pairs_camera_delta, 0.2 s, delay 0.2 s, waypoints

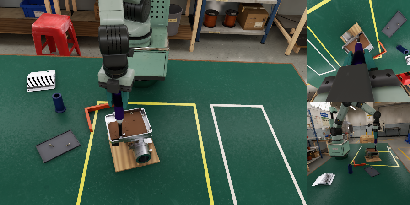R -112 -2 819, -4 71 70, -98 -15 9, 35. Camera 869, 5 -72 -70

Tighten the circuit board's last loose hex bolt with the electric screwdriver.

position x=+0 y=+1 z=-1 rotation rx=+0.0 ry=+0.0 rz=-0.1 grip=-8
